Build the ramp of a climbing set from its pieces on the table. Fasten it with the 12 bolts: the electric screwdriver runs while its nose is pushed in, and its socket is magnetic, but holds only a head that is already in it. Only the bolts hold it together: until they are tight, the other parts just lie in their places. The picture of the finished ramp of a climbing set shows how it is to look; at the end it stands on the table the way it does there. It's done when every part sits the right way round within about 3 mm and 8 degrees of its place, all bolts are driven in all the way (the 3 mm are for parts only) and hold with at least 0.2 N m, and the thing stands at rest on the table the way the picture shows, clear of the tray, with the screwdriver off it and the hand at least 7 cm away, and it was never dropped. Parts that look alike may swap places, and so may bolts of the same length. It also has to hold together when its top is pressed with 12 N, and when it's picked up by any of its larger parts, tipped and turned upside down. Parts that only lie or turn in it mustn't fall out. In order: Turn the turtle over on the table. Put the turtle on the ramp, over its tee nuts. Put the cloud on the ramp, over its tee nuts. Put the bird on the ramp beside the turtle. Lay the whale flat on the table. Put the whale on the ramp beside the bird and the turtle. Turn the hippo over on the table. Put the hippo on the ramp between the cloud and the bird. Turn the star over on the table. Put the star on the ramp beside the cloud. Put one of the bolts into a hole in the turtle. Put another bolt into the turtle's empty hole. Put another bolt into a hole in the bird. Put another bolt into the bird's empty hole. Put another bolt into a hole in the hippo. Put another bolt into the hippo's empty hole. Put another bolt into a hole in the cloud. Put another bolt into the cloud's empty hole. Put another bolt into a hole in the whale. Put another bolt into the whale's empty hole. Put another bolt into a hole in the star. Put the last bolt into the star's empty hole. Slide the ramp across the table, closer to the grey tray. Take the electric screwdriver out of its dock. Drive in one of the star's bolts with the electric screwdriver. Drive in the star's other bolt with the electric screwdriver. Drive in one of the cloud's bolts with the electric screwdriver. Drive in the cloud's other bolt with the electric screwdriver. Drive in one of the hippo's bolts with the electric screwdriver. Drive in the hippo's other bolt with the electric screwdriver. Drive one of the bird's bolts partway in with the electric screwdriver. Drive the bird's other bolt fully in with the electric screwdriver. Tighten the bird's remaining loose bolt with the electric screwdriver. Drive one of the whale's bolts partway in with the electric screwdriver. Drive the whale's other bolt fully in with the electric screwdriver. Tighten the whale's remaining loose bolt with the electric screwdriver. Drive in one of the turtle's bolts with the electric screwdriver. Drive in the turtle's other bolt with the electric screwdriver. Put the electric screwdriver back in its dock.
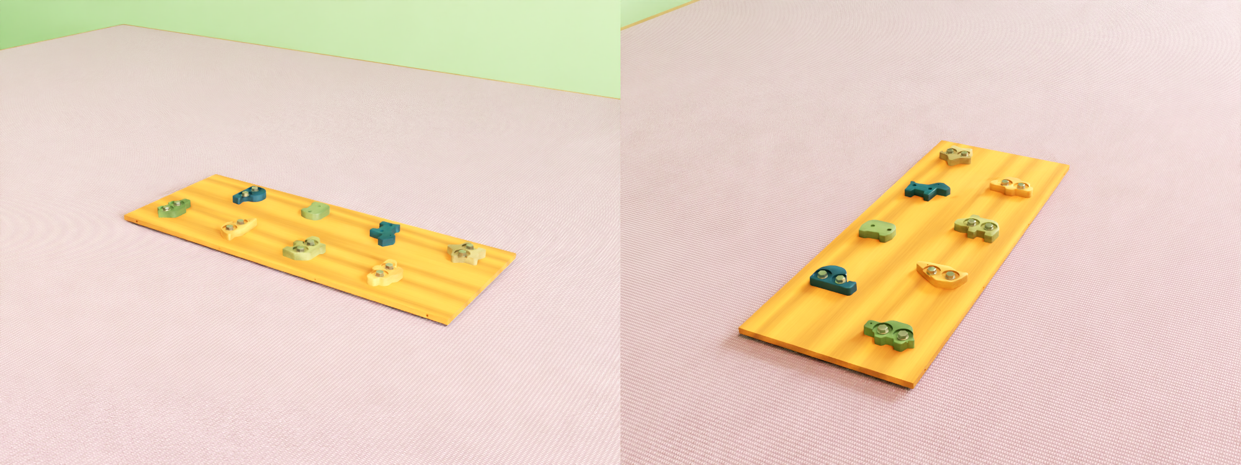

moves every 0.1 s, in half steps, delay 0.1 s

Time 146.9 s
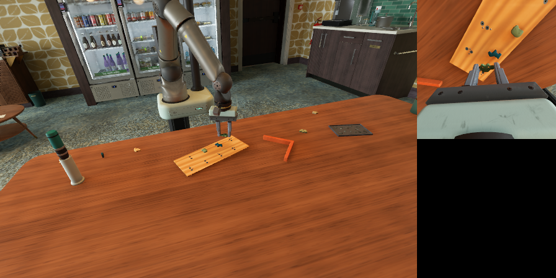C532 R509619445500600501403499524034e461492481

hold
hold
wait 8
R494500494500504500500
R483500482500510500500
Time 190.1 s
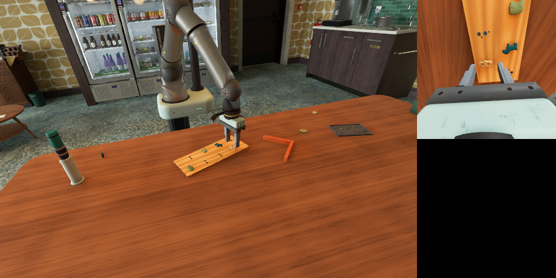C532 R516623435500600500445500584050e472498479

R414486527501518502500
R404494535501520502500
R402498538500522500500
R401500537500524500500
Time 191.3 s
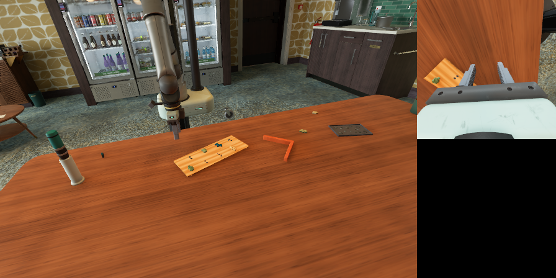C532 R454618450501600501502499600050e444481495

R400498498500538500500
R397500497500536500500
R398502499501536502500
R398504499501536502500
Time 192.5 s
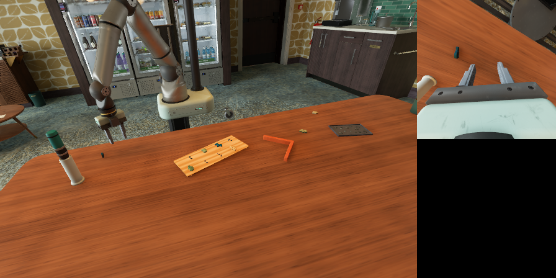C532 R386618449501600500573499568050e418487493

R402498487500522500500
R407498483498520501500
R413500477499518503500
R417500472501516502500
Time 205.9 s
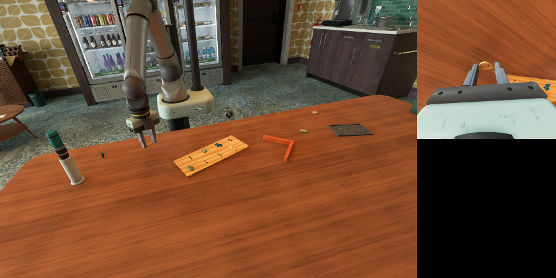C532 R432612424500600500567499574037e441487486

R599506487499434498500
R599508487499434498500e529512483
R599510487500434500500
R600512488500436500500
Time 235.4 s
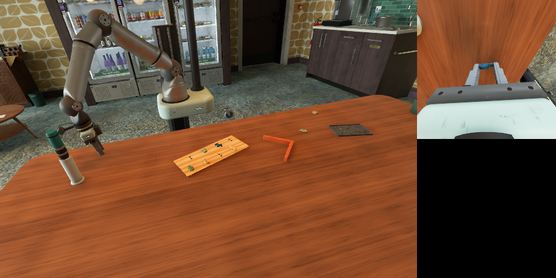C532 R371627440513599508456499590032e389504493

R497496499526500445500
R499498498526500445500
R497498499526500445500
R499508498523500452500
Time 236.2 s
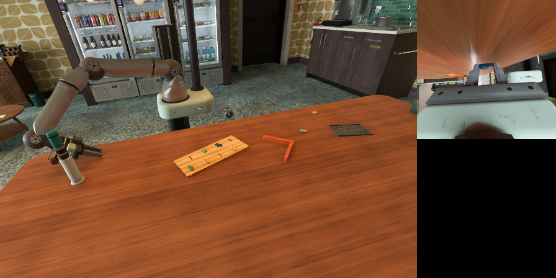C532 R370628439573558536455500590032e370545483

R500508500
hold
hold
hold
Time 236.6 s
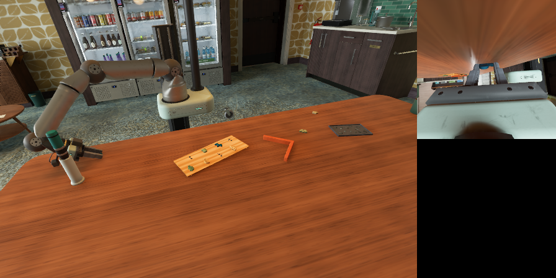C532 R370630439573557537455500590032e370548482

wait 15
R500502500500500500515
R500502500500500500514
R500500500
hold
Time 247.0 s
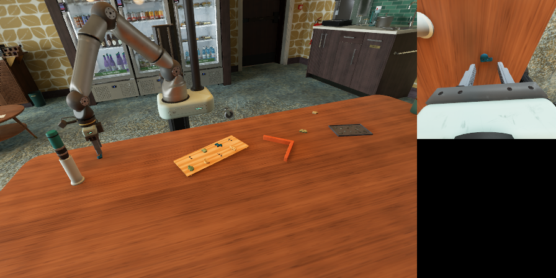C532 R369624439500600501456499590050e396498493

R491516496500502500500
R488526495
R492530498
R498528501
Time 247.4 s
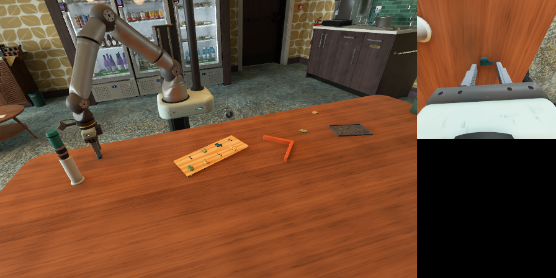C532 R368627438500600501457499590044e394500492

R500520500
R500512500
R500508500
R500506500
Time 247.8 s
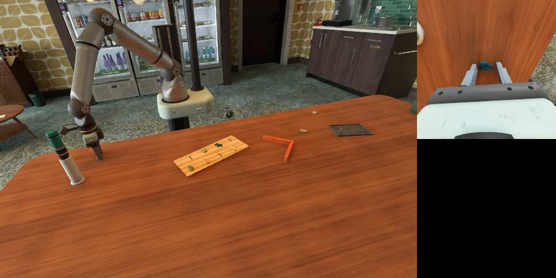C532 R368632439500600501456499590044e392503490

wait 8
R500500500
R500498500500500500497
hold
R500498500500500500497
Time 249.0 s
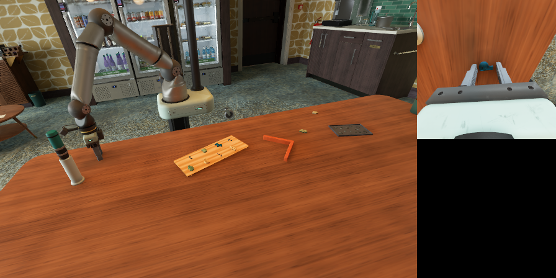C532 R368632438500600501456499590041e392503490

hold
R500500500500500500497
hold
R500500500500500500497
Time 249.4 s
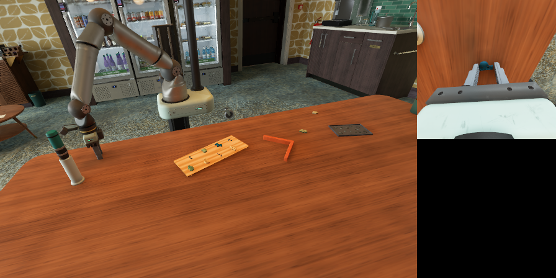C532 R368632439500600501456499590035e392503490

hold
R500500500500500500497
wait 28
R500494500
R500478500
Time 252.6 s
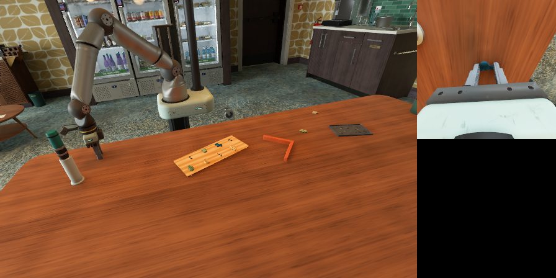C532 R368632438500600501456499590032e392503490

R506460499500506500500
R525444495500522500500
R548444491500540500500
R563468489500554500500
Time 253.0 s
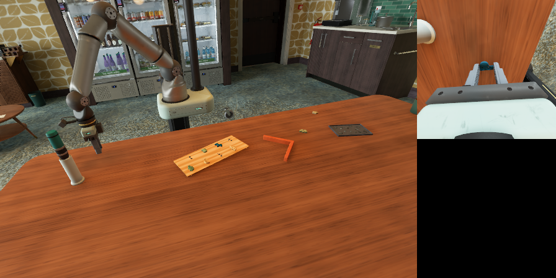C532 R371622438500600500467500595032e396498493

R571492487500562500500
R574498485502564499500
R574498487502564499500
R574496487500564500500
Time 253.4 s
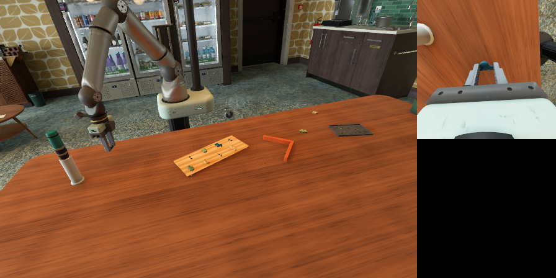C532 R387619435501600501514499599032e409492490

R574496487500562500500
R574498487500562500500
R574498487500562500500
R575496489502562499500
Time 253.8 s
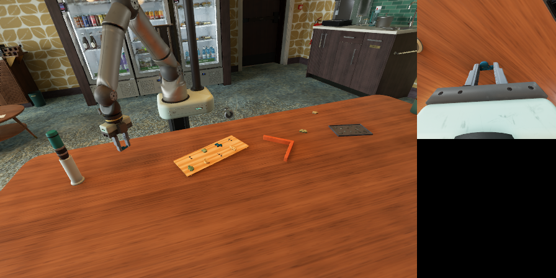C532 R403619432500600500558500581032e421490486

R575496489502562499500
R574498487500562500500
R575500486500562500500
R574500485500562500500
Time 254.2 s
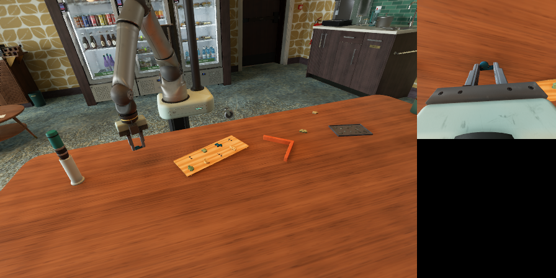C532 R420618429501600500589499545032e434489484

R573500486500562500500e564504495
R574498487500562500500
R575496489500562500500
R575498489500562500500
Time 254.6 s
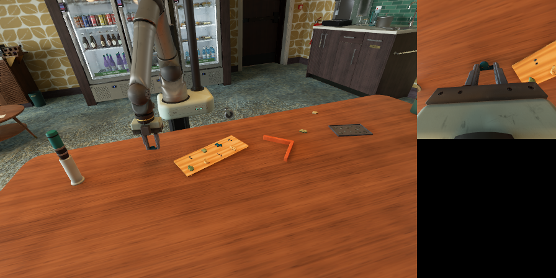C532 R436618427500600500600500499032e448489483

R576500488500562500500
R575500486500562500500
R574498487500564500500
R572498488499564498500
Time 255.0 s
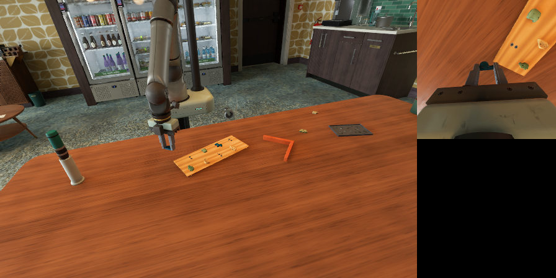C532 R453618424500600500588500453032e461491483

R569504488499560498500
R558520489500552500500
R547532489500540500500
R527536494500522500500
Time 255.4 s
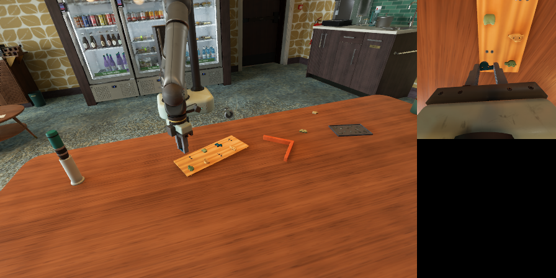C532 R467620422500600500561500421032e472494483

R508532498500508500500
R502518499
R500506500
hold
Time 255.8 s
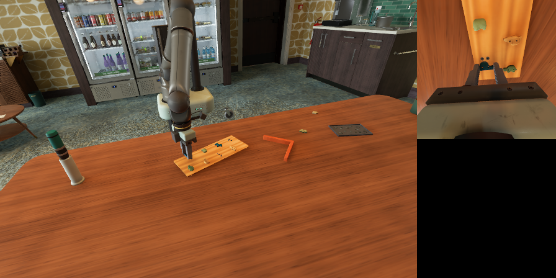C532 R469626421500600500555500417032e476499480

hold
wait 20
R504502502
R511510507
R516516512
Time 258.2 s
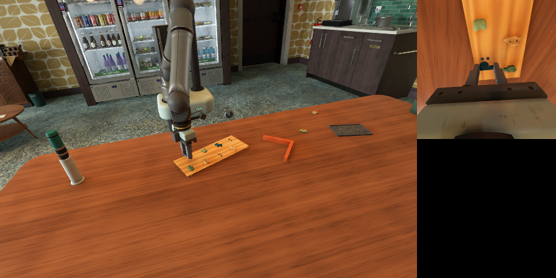C532 R469626421500600500555500417032e476499480

R511516507
R504514502
R500512500
R500508500
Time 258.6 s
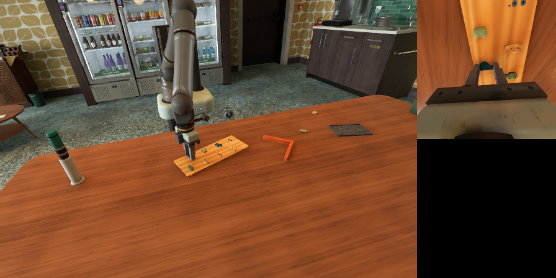C532 R472629423500600500555500417032e477500479

hold
hold
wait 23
R500502500500502500500
hold
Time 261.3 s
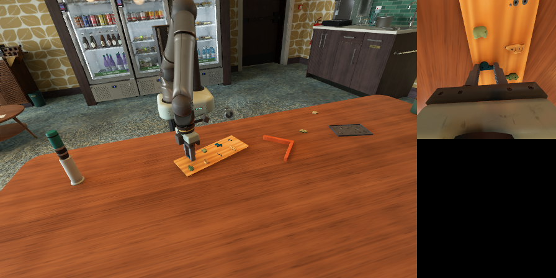C532 R472630423500600500555500417032e477500479

hold
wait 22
R500502500500500500509
hold
hold
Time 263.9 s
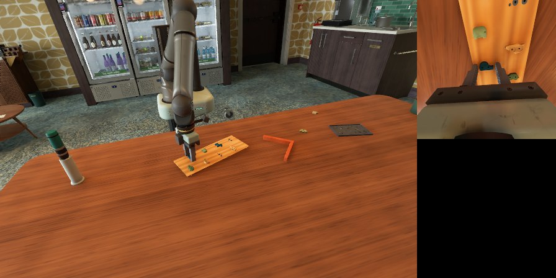C532 R472630423500600500555500416040e478500479

hold
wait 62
R500488500
R502466499
R502450499
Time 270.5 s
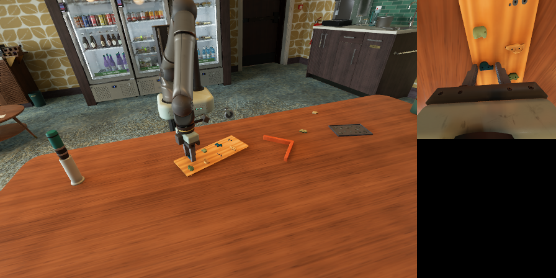C532 R472630423500600500555500416041e477500479

R501448497
R501462497
R499482498
hold
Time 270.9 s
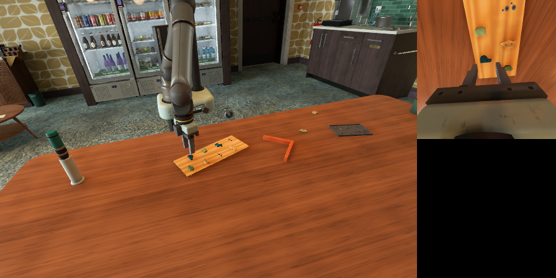C532 R472620422500600499555499416041e476495484

hold
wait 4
B500501500
B500508500
B500521500
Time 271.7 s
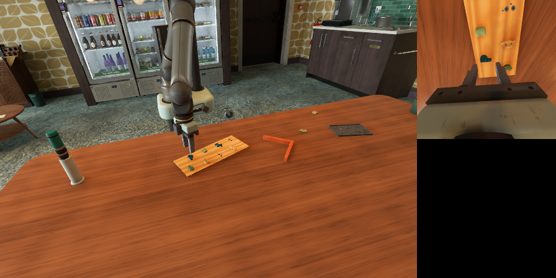C532 R472619422500600500555500416041e477495485

B500536500
B500549500
R503500501 B500555500
B500557499
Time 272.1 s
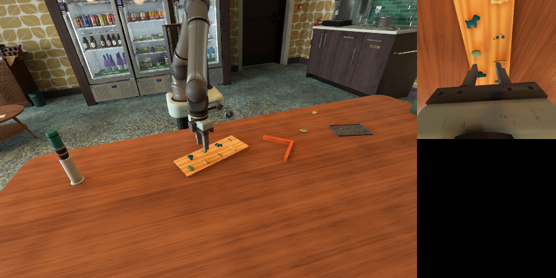C532 R489619426500600500555500416041e490495488

B500554499
B499547500
B499535500
B500521500
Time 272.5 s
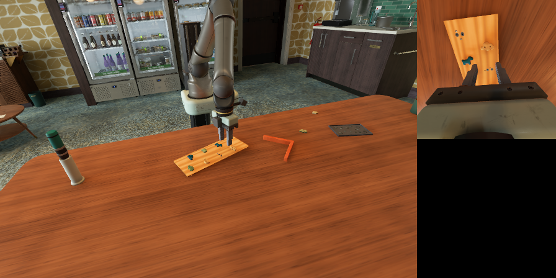C532 R511619432500600500555500416041e514495493

hold
hold
hold
hold
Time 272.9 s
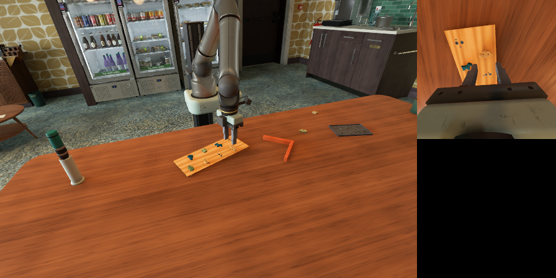C532 R514619432500600500555500416041e519495495

hold
hold
hold
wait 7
R508500502500498500509
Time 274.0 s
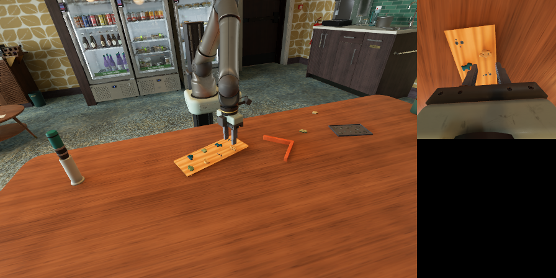C532 R514619432500600500555500416041e519495495

R522500506500494500500
R542500513500488500500
R562500519500484500500
R576502523500480500500
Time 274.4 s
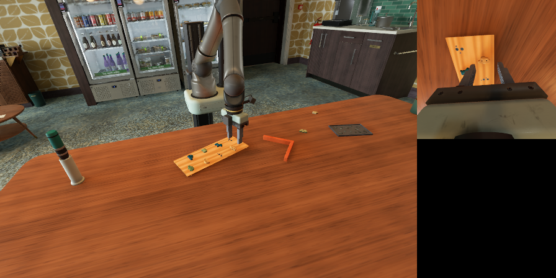C532 R521619434500600500560500420050e520495496

R581502524500478500500
R584500525500478500500
R584498525500480500500
R581498524500480500500
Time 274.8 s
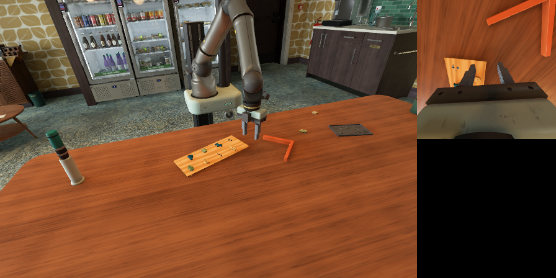C532 R539619440500600499572500431050e527495500

R580500523500480500500
R580502523500480500500
R581502524500480500500
R584502525500480500500
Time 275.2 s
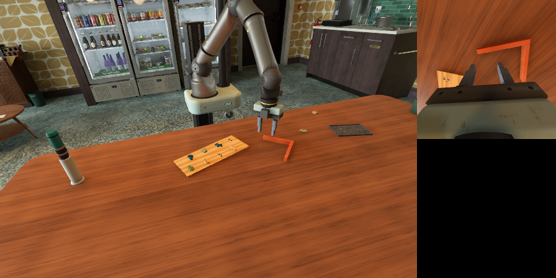C532 R557619445500600499582500443050e533496504

R583500523500482500500
R580500523500482500500
R581498524499482498500
R583498523499482498500
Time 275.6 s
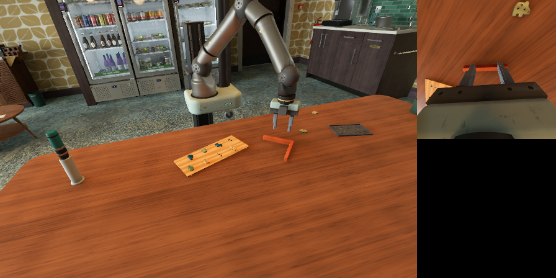C532 R575619450500600499589500455050e541499508

R582500522500484500500
R582500522502484499500
R581500524502484499500
R575498521500486500500
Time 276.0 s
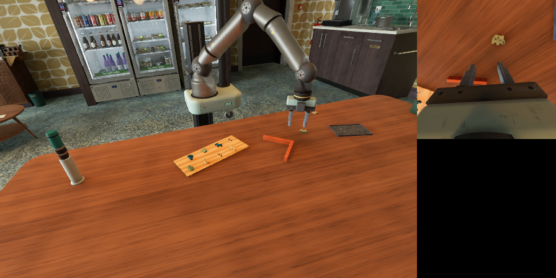C532 R593619455500600500594500467050e547504510

R558498517500490500500
R536498509499494498500
R515498503
hold
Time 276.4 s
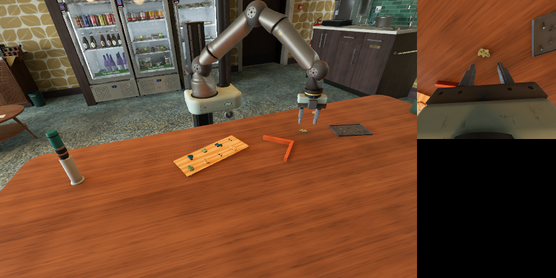C532 R604618458500600499596500473050e552508512

hold
hold
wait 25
R500500500500500500492
R500500500496482500500
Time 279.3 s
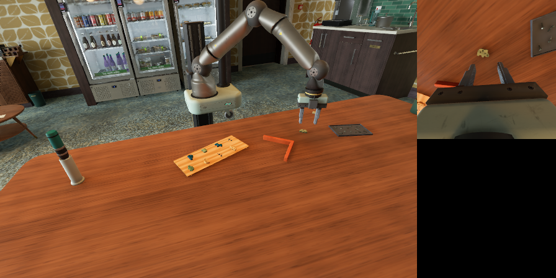C532 R604618458501600499596499473050e552508512

R501498502489460502500
R499498503482436506500
R499498503477416509500
R500496504477406511500
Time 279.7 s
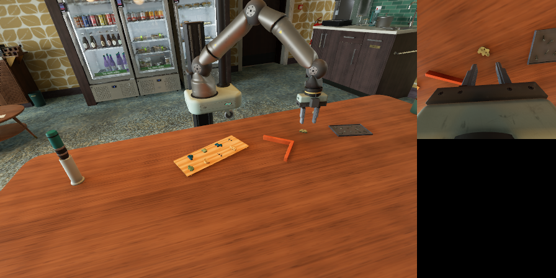C532 R604618458500600492600500502042e552506514

R498496504475404517500
R498498504474406522500
R499496505474408527500
R498494504474410531500
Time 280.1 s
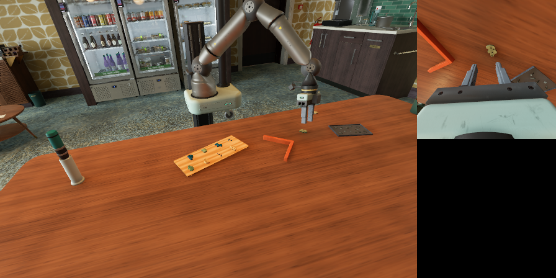C532 R604617459501596473573518566042e550502519

R499494503473410534500e510494538
R499496503474412538500
R499496503474416543500
R499496503474418547500
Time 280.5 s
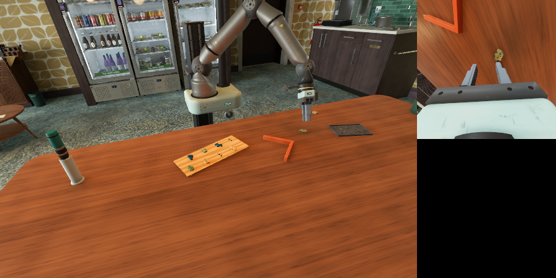C532 R604616460502589455507545589042e552501526

R499496503475420552500
R499498503472422556500
R500498504471424558500
R499498505472430563500
